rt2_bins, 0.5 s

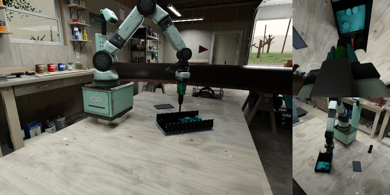R 413 153 198, 0 -2 -100, 63 -77 1, 36. Camera 613 -800 418, -40 88 -26, 91 42 1

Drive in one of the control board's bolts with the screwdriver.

0 129 128 129 128 128 128 253
